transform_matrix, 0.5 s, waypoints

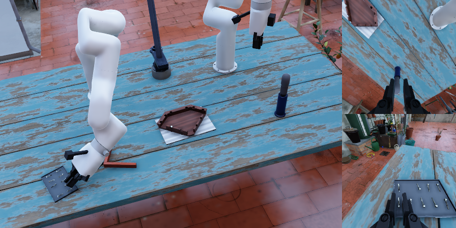R 598 -496 51, 29 -80 -52, -94 -34 0, 12. L 390 328 338, 1 0 -100, -76 65 0, 17. Camera 1536 -288 1113, -73 15 -67, 27 96 -7
right matrix: 0.178 -0.940 0.290 0.598 -0.488 -0.340 -0.804 -0.496 0.855 0.001 -0.519 0.051; gripper: 0.012
left matrix: -0.653 -0.757 0.006 0.390 -0.757 0.653 0.004 0.328 -0.007 -0.001 -1.000 0.338; gripper: 0.017

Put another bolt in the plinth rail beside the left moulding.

right matrix: 0.178 -0.939 0.293 0.598 -0.486 -0.343 -0.804 -0.496 0.855 0.001 -0.518 0.043
left matrix: -0.654 -0.757 0.005 0.390 -0.757 0.654 0.003 0.328 -0.006 -0.002 -1.000 0.338
